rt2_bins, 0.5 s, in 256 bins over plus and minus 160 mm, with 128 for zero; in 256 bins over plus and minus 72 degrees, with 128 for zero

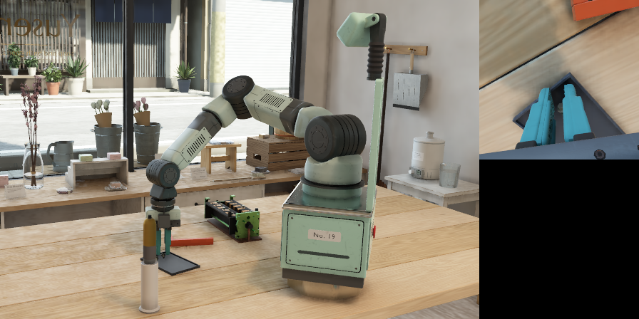R 469 -51 20, 0 0 -100, -89 -45 0, 15. Camera -153 1513 623, 25 -95 -20, -97 -26 3

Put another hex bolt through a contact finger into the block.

0 128 128 128 128 128 128 230
